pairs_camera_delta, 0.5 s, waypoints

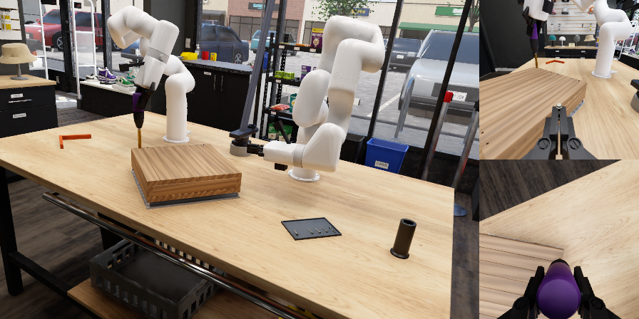R -347 -206 1220, -39 92 8, -58 -31 75, 37. L 51 -36 1202, -90 -15 41, 44 -27 86, 2. Camera 522, 9 -94 -34

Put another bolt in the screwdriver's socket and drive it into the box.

R: position x=+2 y=-10 z=-4 rotation rx=+0.7 ry=-0.5 rz=-0.3 grip=-36 | L: grip=-2
